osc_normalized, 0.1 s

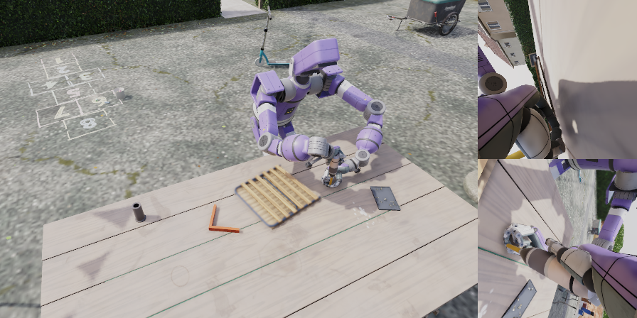R 623 -93 192, 54 57 -61, -81 56 -19, 0, tips 70 93 79, 21 43 89, 5 40 76, -13 44 50. L 562 -97 11, 54 -71 -45, 80 60 0, 0, tips 18 -41 106, 19 -53 107, 7 -44 68, -10 -41 60. Base. Camera 1320 -912 1063, -70 31 -64, 42 91 -1

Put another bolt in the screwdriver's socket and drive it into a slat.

[0.000, 0.000, 0.000, 0.000, 0.000, 0.000, 1.00, 0.000, 0.000, 0.000, 0.000, 0.000, 0.000, 0.000, 0.000, 0.000, 0.000, 0.000, 0.000, 0.001, -0.003, -0.005, 0.000, 0.000, 0.000, 1.00, 0.000, 0.000, 0.000, 0.000, 0.000, 0.000, 0.000, 0.000, 0.000, 0.000, 0.000, 0.000, 0.000, 0.000, 0.000]
